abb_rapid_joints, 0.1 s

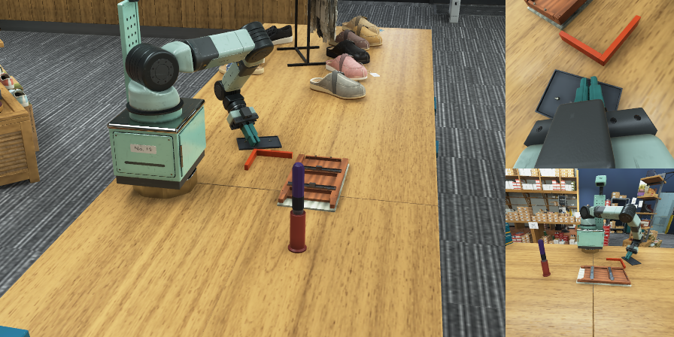R joints -49 85 46 91 95 -97 0, 203 334 22, 56 -54 -63, -69 -72 0, 6. Camera 688 -1697 901, -21 88 -43, 97 23 -1
MoveAbsJ [-48.8,85.1,45.9,91.5,95.2,-97.0,-0.1], vmax, fine, tool0;
g_MoveTo 6.2;

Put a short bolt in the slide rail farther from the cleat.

MoveAbsJ [-48.6,84.6,46.2,92.0,95.4,-97.2,-0.1], vmax, fine, tool0;
g_MoveTo 11.7;
